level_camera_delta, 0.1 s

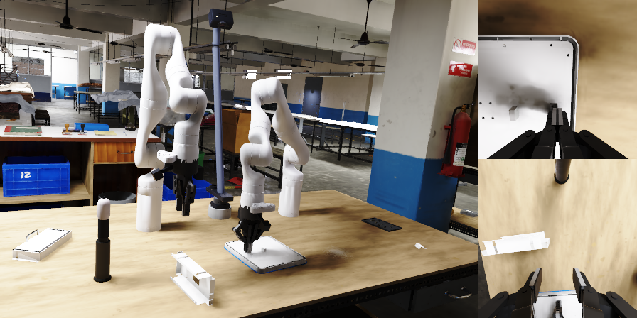R -138 350 1100, 0 100 0, -46 0 89, 47. L 72 507 1216, 0 100 0, -85 0 -53, 0. Camera 551, 1 18 98, 100 -8 0

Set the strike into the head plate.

R500500500500500500500 L500502500500500500501
